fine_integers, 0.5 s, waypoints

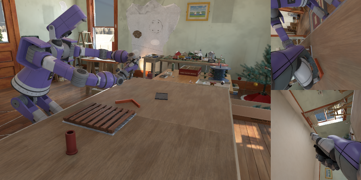R 634 153 1066, -9 63 77, 98 19 -4, 0, tips 67 95 79, 21 34 77, 6 29 63, -11 28 59. L 600 193 877, 53 -52 -67, 77 63 11, 0, tips 18 -41 106, 19 -51 108, 7 -45 63, -10 -43 56. Base. Camera 903 -1244 1237, -17 94 -29, 98 18 2
63390,15273,106619,-5038,-5429,-13038,0,6669,9483,7939,2092,3441,7675,553,2900,6318,-1093,2752,5882,60050,19344,87671,10443,20759,-3194,0,1814,-4059,10641,1915,-5145,10766,680,-4464,6267,-987,-4280,5557,0,0,0

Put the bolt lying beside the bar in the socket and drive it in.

63371,15283,106638,-5048,-5426,-13036,0,6370,9600,7930,2105,3429,7322,549,3102,6095,-1096,2860,5705,60303,19037,87419,10310,20797,-3109,49,2134,-5672,9438,2215,-3945,9973,678,-4405,6338,-988,-4283,5549,8,15,0
